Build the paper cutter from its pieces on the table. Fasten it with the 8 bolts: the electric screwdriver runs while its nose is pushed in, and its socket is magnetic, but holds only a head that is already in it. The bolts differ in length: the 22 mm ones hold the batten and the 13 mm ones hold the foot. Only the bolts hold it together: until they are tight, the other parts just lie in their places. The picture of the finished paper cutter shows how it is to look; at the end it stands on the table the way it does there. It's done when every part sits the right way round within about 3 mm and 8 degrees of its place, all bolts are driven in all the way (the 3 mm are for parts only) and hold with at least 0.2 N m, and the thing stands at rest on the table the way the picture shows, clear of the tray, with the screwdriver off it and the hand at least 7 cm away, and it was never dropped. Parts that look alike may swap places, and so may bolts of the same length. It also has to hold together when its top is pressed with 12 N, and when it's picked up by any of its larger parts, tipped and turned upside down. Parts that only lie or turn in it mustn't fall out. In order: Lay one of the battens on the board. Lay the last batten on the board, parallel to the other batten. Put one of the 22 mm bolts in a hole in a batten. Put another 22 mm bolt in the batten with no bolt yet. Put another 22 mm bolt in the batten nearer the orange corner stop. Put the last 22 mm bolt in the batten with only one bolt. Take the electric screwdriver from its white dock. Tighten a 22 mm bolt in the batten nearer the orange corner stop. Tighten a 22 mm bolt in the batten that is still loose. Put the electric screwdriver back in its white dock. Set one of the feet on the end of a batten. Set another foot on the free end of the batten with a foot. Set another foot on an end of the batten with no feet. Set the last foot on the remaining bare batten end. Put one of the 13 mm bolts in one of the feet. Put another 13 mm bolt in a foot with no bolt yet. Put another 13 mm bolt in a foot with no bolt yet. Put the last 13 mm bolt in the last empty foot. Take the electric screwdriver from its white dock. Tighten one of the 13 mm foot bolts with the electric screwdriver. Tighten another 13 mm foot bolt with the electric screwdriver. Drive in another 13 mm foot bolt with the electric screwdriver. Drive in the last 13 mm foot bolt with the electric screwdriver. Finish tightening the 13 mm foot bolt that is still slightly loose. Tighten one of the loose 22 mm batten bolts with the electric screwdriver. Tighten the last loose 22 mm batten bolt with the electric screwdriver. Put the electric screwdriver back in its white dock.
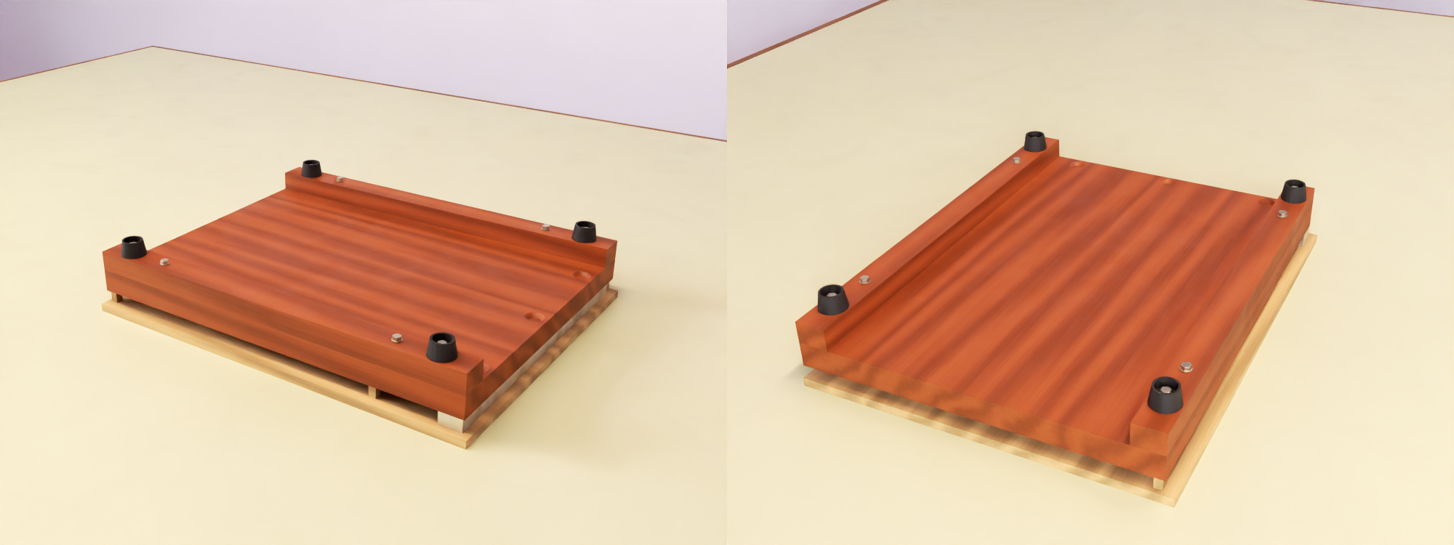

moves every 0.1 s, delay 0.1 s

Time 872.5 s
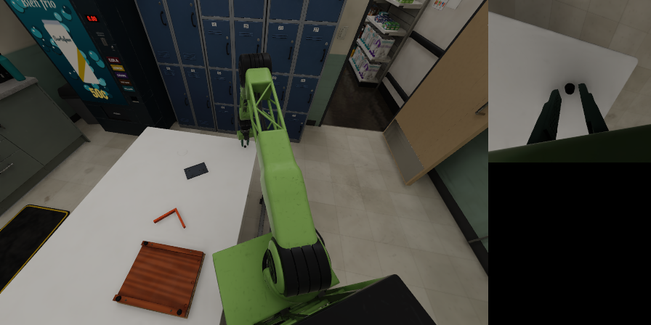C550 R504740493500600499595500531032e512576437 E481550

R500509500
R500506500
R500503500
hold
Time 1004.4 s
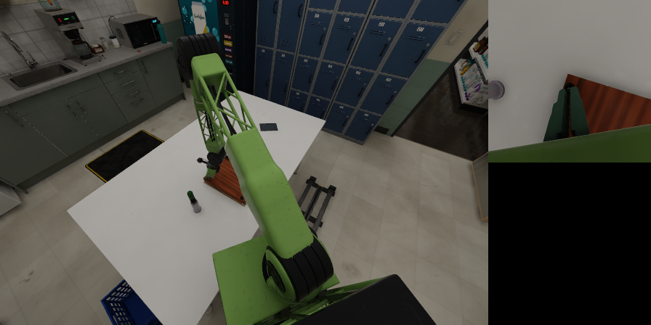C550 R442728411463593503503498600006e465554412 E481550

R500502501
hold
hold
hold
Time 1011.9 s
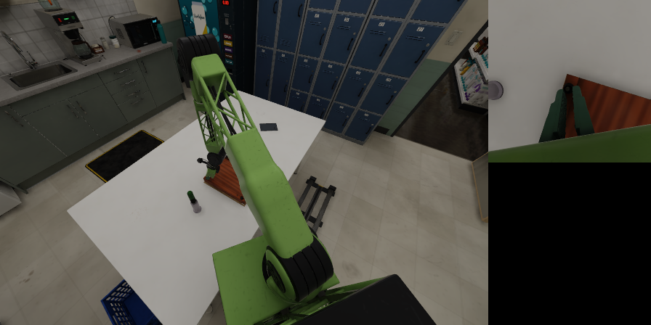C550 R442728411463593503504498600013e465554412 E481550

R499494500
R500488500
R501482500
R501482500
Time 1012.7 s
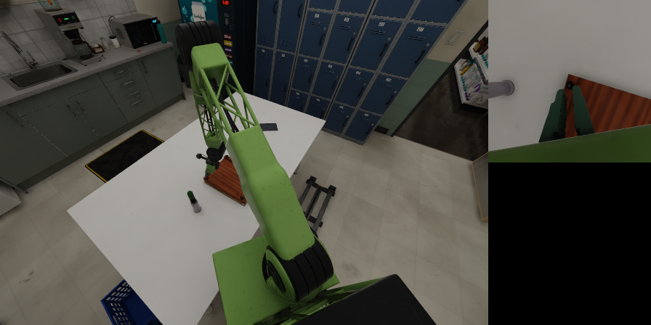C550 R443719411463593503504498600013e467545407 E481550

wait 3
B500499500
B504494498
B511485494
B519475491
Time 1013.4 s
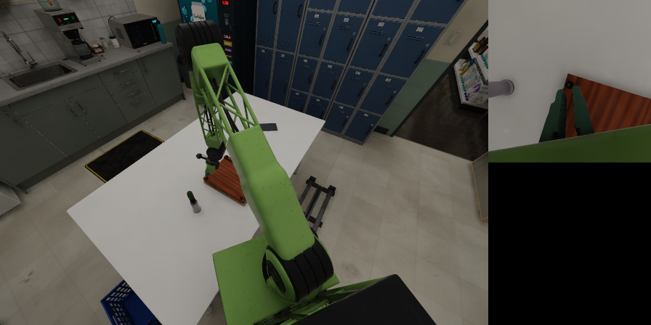C549 R443719411464593503503498600013e469545409 E481550

B526466488
B530459485
B535455483
B538453482
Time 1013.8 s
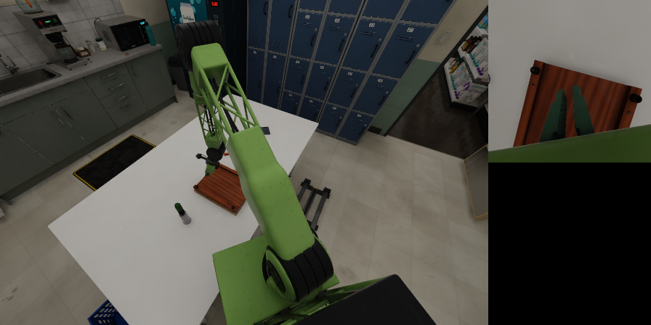C550 R443719411463593503504498600013e467545408 E481550

B539452482
B539454482
B537457483
B533462485
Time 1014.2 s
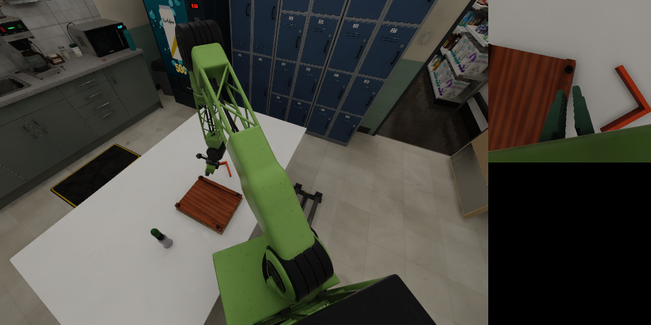C550 R443719411463593503504498600013e470545410 E481550

B528470488
B521478491
B513486494
hold
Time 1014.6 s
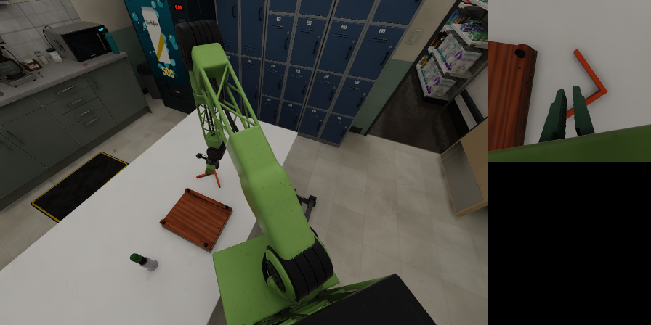C550 R443719411463593503503499600013e467545407 E481550

hold
hold
hold
hold
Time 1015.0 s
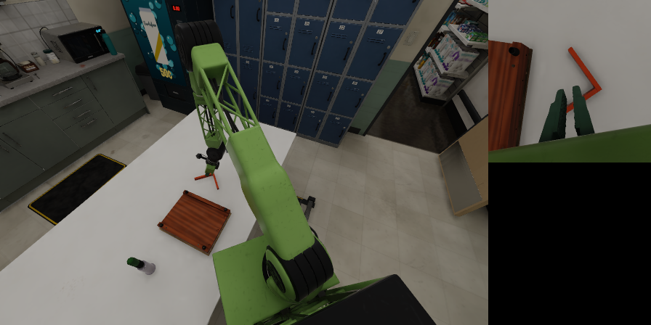C550 R443719411463593503503498600013e467545407 E481550

hold
hold
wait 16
R500500501500501500500
R504498506500506499500
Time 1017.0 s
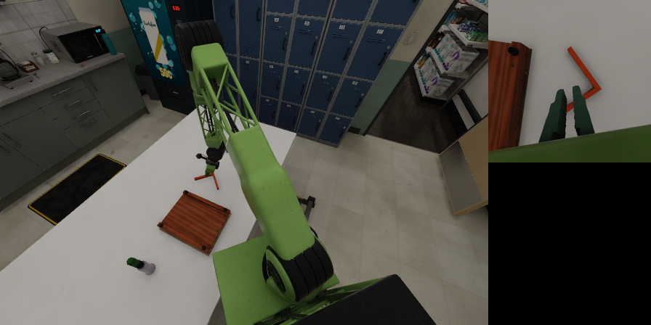C550 R443719411463593503504498600013e467545407 E481550

R509496513500512498500
R516495524501520496500
R521496533501527494508
R525497537499522490500
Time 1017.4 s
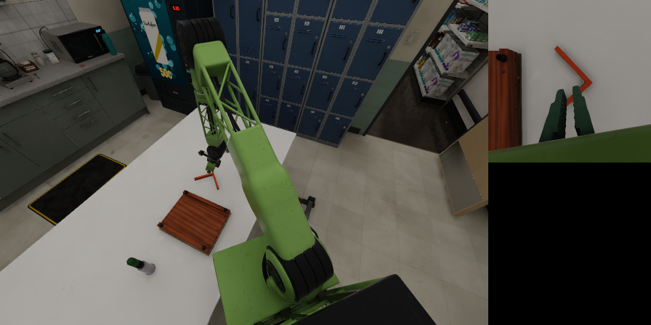C550 R448718419469594512527497596013e471542407 E481550

R528497538497514486500
R529498539496508483500
R528499539495504482500
R528500538493504482500
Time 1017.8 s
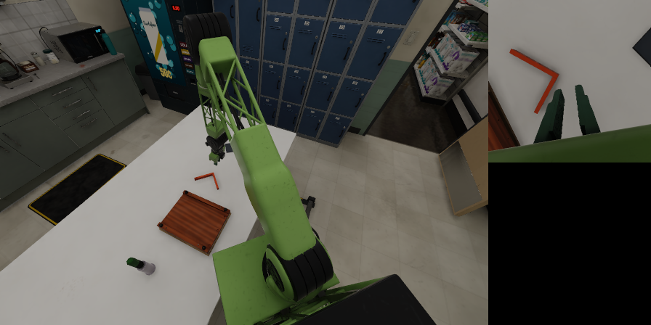C550 R462717438496599510545493589021e475541409 E481550

R529500538492505482500
R529502536491509482500
R528505534490515481500
R527507531489520482500
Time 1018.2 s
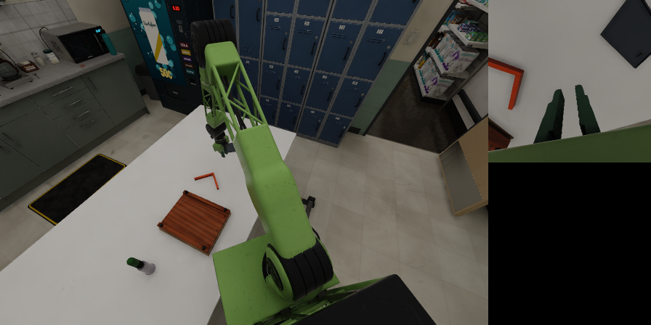C550 R473718451519598496553493584021e478550415 E481550

R526508527488524484500
R523509525487526487500
R520509524486526489500
R517509522486524491500
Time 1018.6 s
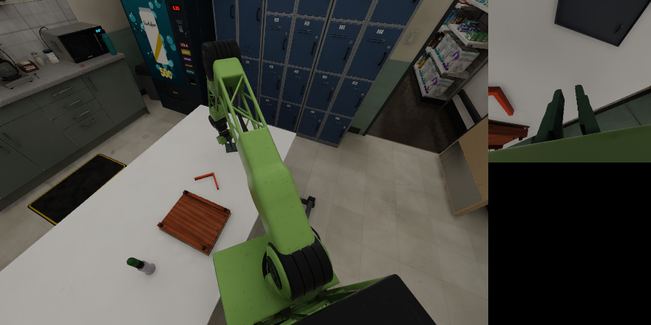C550 R485721464533587464582493557021e484569428 E481550

R515508520486523492500
R513508519485521494500
R512509519485520496500
R512510519485519498500
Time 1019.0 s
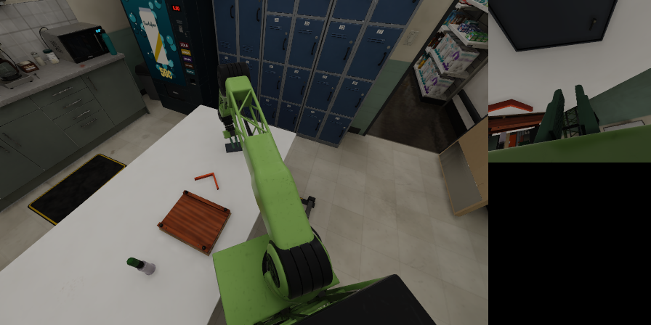C550 R491725473523573436596495529021e495592438 E481550

R511510519485517499500
R510511520486515500500
R510511519487513501500
R509512516489510501500
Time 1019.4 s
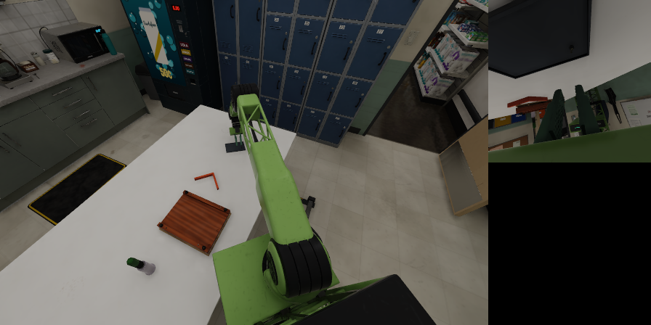C550 R495729482506558419600498507021e506618445 E481550

R508515512492507501500
R504515507495504501500
R502513503
R500509500499501500500
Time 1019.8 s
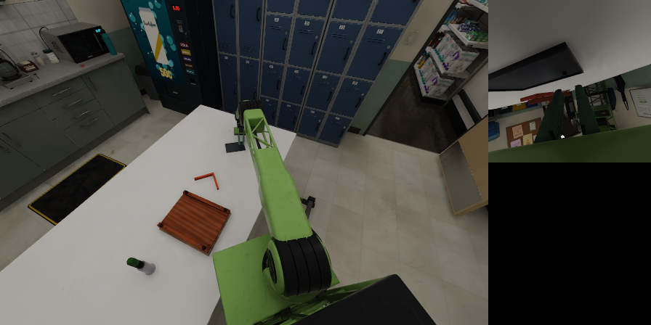C550 R497735486500551414600500500021e511635446 E481550

hold
R501502500
hold
hold
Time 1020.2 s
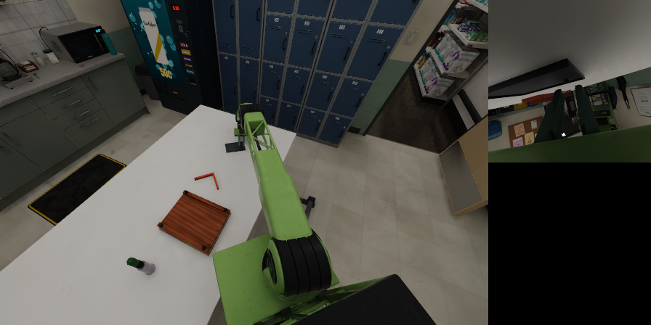C550 R497736486499551414600500499021e511637447 E481550

hold
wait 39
R500501500500500501494
R499503500
R500505500
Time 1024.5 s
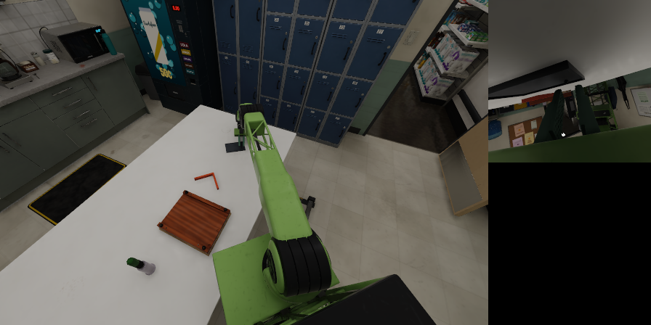C550 R497736486499551414600501499017e511637447 E481550

R500506500
R501505500
R500504500
hold
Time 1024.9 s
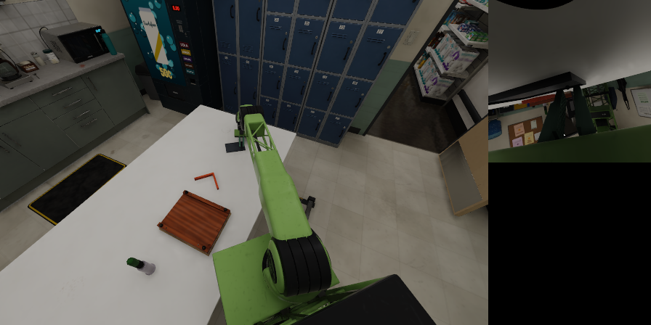C550 R497739486499551414600501499015e511639446 E481550

R499502500
hold
hold
R500501500500500500485
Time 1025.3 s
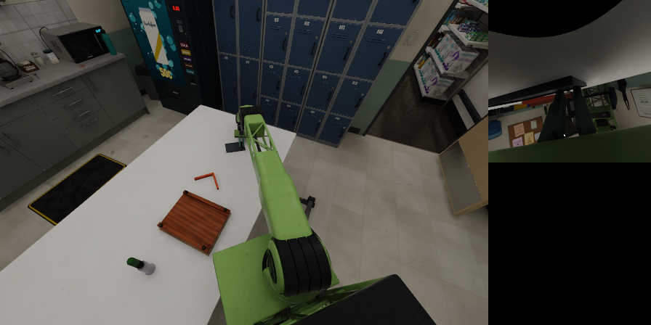C550 R497739486499551414600500499015e511640447 E481550

hold
hold
hold
hold
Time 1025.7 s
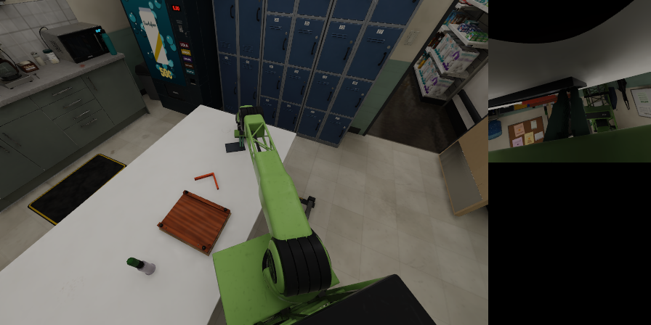C550 R497739486499551414600500499006e511640446 E481550

hold
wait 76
R500498500
R499493500
R499486501
